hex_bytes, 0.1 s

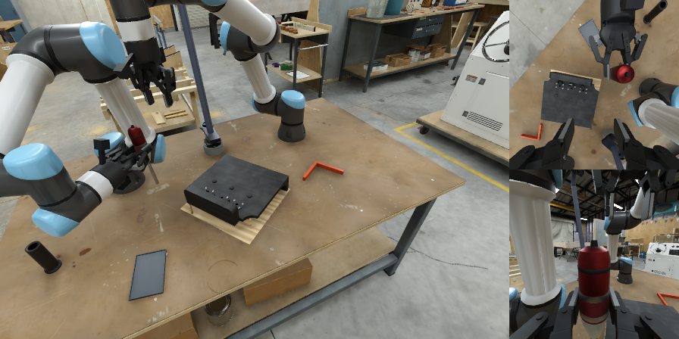R -356 399 613, 32 -1 95, 95 -1 -32, 37. L -277 267 662, 0 100 1, -93 0 36, 55. Camera 724, -3 63 78, 100 5 0

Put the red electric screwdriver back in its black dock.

7EB74773283F7FD800FF78008018008008008005A9
